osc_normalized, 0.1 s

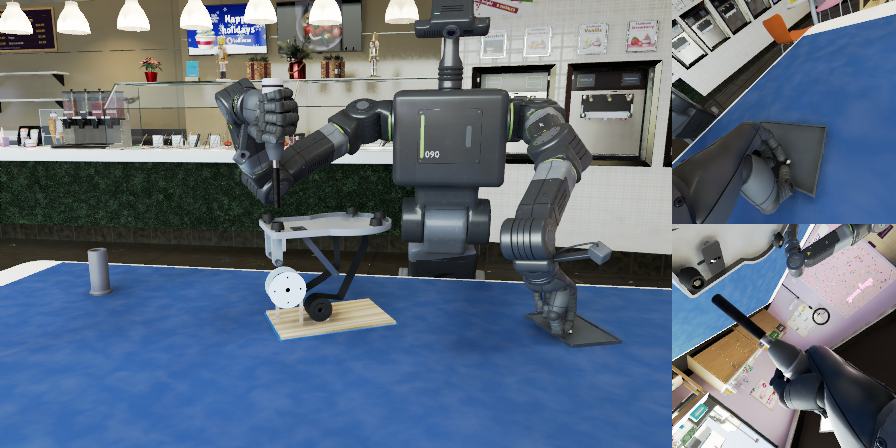R 682 -304 369, 100 2 -8, -3 99 -12, 0, tips 36 63 103, 19 35 71, 5 34 71, -9 30 66, -21 28 66. L 544 197 -1, 6 13 -99, 89 -46 -1, 0, tips 17 -36 106, 18 -58 108, 7 -44 74, -10 -40 66, -21 -39 59. Base. Camera 1491 -43 381, -97 -17 -20, -18 98 -1

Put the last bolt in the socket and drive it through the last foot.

[0.000, 0.000, 0.000, 0.000, 0.000, 0.000, 1.00, 0.000, 0.000, 0.000, 0.000, 0.000, 0.000, 0.000, 0.000, 0.000, 0.000, 0.000, 0.000, 0.000, 0.000, 0.000, 0.000, 0.000, 0.000, 0.000, 0.000, 0.000, 0.99, 0.000, 0.000, 0.000, 0.002, 0.015, -0.005, 0.000, 0.000, 0.000, 0.000, 0.000, 0.000, 0.000, 0.000, 0.000, 0.000, 0.000, 0.000]
